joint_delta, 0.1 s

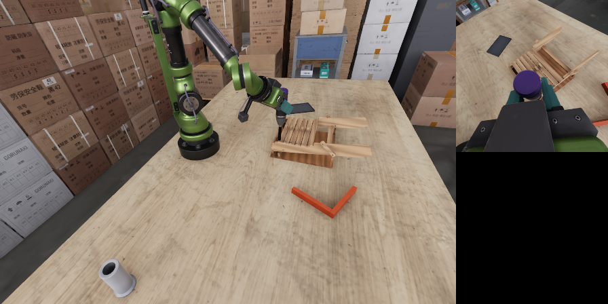R joints 8 -4 -60 134 39 67 -137, 254 -207 196, 73 19 -65, 24 -97 -1, 38. Camera -134 -724 504, 27 76 -60, 91 -40 -10

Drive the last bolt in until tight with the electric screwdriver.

R500502499506505494494462
